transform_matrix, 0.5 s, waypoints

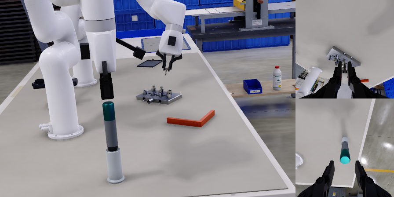R 252 -718 265, 0 0 -100, 9 -100 0, 50. L 460 110 112, -26 -39 -88, 97 -9 -24, 13. Camera 347 -1870 588, 1 95 -30, 100 -3 -7
right matrix: 0.996 0.090 -0.004 0.252 0.090 -0.996 0.002 -0.718 -0.004 -0.003 -1.000 0.265; gripper: 0.050
left matrix: -0.017 0.966 -0.258 0.460 0.916 -0.089 -0.392 0.110 -0.401 -0.243 -0.883 0.112; gripper: 0.013

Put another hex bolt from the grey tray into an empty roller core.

left matrix: 0.226 0.961 -0.158 0.460 0.805 -0.276 -0.525 0.007 -0.549 -0.008 -0.836 0.099; gripper: 0.000
